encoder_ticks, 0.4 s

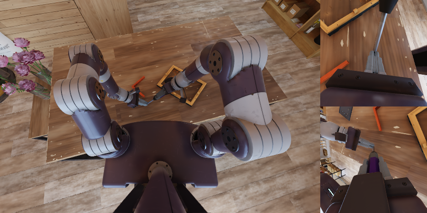R joints -12 -6 65 98 68 37 -83, 332 -7 216, 0 56 -83, 55 -69 -47, 31. L joints 13 36 54 92 80 42 -4, 331 99 79, 0 -68 -73, -100 -1 0, 1. Torso joints 760. Base. Head 0 68. Camera 0 1 850, 37 0 -93, 0 -100 0
1915,1975,2782,3168,2825,2464,1100,31,2194,2463,2658,3100,2958,2528,2007,1,760,0,0,2048,2047,2821

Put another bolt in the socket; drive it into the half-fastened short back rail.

1914,1940,2832,3131,2797,2472,929,0,2193,2463,2658,3099,2957,2528,2007,0,760,0,0,2048,2048,2821
